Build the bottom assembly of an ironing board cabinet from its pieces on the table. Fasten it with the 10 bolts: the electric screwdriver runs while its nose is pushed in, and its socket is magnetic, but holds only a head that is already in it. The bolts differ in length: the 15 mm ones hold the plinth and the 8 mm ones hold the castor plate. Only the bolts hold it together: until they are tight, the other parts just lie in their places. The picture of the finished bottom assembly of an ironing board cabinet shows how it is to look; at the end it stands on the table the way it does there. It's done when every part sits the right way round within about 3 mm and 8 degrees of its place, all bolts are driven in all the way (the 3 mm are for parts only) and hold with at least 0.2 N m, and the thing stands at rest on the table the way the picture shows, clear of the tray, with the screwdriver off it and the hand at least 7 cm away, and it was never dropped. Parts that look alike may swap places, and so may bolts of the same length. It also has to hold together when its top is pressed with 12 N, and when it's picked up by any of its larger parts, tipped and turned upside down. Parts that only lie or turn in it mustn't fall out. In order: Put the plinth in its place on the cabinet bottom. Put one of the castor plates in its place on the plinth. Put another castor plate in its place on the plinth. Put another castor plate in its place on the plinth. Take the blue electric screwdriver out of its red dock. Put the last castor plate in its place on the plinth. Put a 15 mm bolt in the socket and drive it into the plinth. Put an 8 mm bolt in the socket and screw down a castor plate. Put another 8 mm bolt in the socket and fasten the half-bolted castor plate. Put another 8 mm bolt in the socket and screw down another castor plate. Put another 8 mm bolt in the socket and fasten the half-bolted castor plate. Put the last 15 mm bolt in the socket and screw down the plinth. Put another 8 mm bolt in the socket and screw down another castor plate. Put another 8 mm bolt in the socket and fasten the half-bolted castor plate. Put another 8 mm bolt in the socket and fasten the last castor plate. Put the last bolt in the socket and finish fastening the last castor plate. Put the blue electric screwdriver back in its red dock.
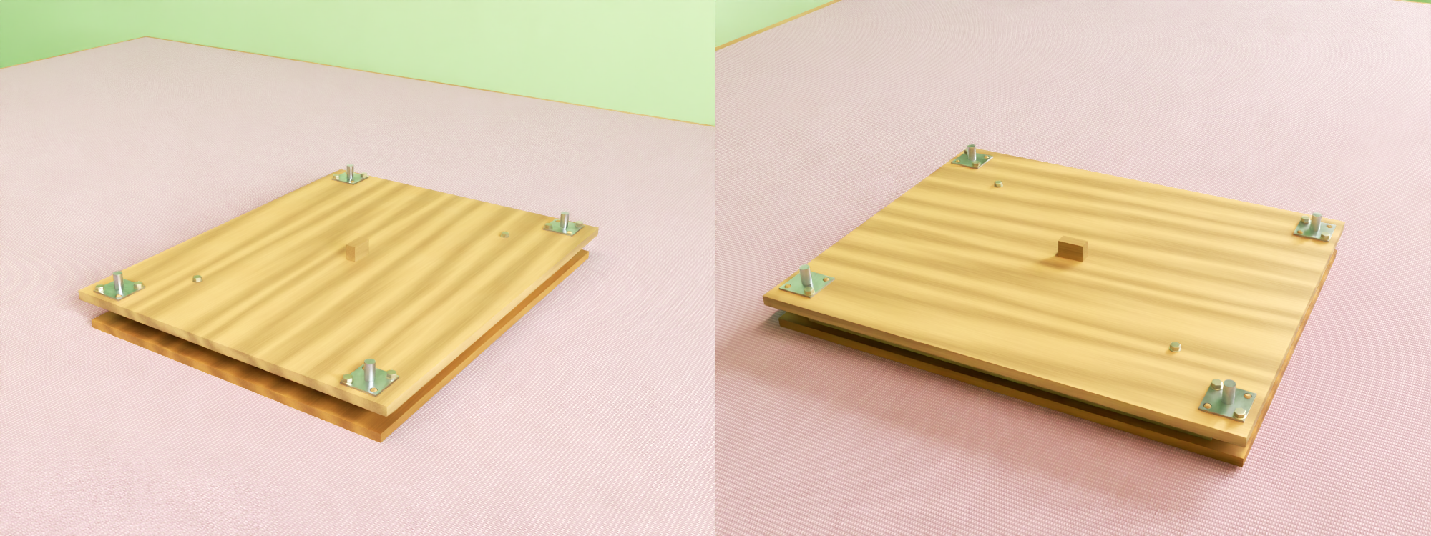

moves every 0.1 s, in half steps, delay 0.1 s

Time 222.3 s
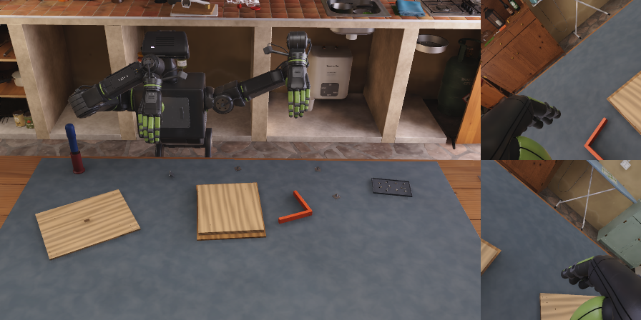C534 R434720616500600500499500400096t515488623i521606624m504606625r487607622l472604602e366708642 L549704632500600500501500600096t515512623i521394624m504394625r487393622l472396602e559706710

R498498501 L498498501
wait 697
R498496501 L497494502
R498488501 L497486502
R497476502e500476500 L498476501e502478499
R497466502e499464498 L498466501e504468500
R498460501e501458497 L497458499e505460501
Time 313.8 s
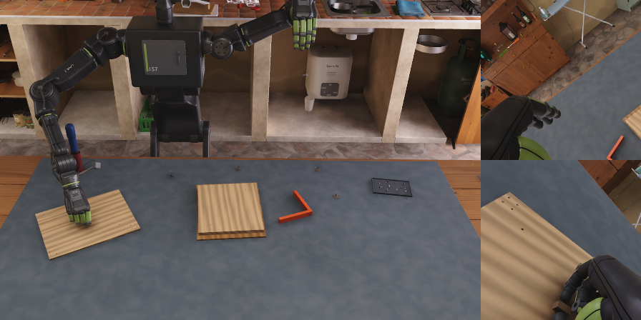C534 R368796584501600498547498412006t517532606i518563607m506543574r490540566l479539560e325710663 L549643632500600500501500600096t515512623i521394624m504394625r487393622l472396602e559646710

Rt500498501
hold
hold
Rt500498500i499502500
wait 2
R498500501t500499501i499501501
Rt500500501i500499500
Rt500503499i500497499m500500499r500501498l500501499
Rt500506498i501494498m500500497r500500497l501500497
Rt500500501i500500501m500500499r500500499l501500499
Rt500502501i500497501m500500502r500500502l500500501
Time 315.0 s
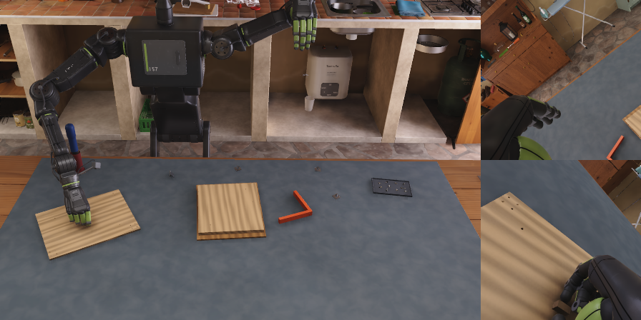C534 R368797584501600499547498412003t518534605i518560606m506543572r490540564l479539558e325710662 L549643632500600500501500600096t515512623i521394624m504394625r487393622l472396602e559646710

Ri500497501
Rt500503501i500496501
Rt500503500i500496500
Rt500503500i501495500
Rt500498500i501495500
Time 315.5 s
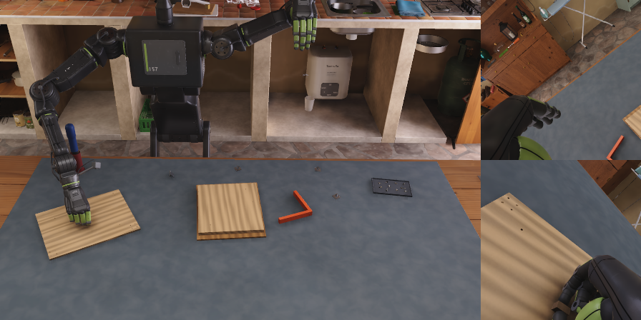C534 R368796584501600498547498412000t518536606i519557608m506543574r490540566l478539559e325710662 L549643632500600500501500600096t515512623i521394624m504394625r487393622l472396602e559646710

Rt501503498i501496498m500500499r500500499
Rt502511493i502490493m500500497r500500497l501500498
R499500505t502518489i503485489
R499496505m500500497r500500497l501500497
R498490504t502519489i503483489m500500497r500500497
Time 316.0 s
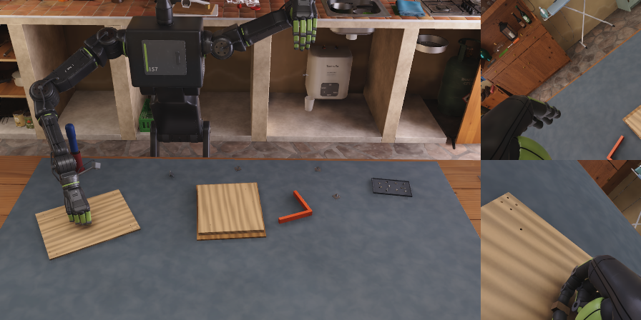C534 R368796584501600498547498412000t518536606i519555607m506543571r490540563l479539558e325710663 L549643632500600500501500600096t515512623i521394624m504394625r487393622l472396602e559646710

R498482501m500500497r500500497l500500498
R500472500m500500497r500500497l500500498
R500462500i504483487m500500497r500500497l500501498
R500462500m500500497l500501498
R500466500m500500497r499501498l500501498
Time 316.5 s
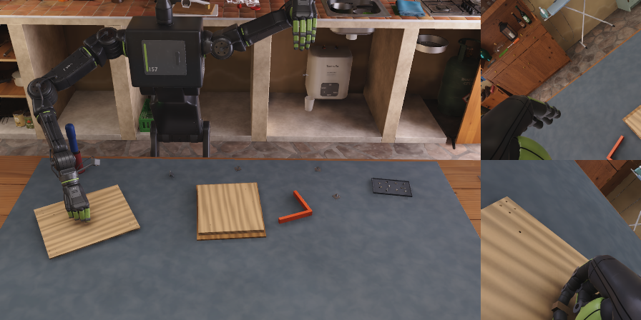C534 R368791584501600498547498412000t517537606i519555609m507543566r491540559l479540554e322707664 L549643632500600500501500600096t515512623i521394624m504394625r487393622l472396602e559646710

R498474501l500501498
R498480501m500501498r500501498
R501488502r500501499l500501499
R501492502m500501499r500501499l500501499
Rr500502499
